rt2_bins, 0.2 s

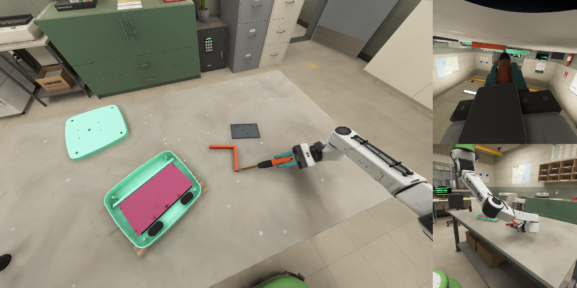R 690 -179 816, 22 93 -28, -95 14 -28, 30. Base. Head -20 56. Camera 509 171 1380, 52 -19 -83, -34 -94 0

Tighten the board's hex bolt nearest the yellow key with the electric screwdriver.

0 128 128 125 128 128 128 254 128 128 128 128 128
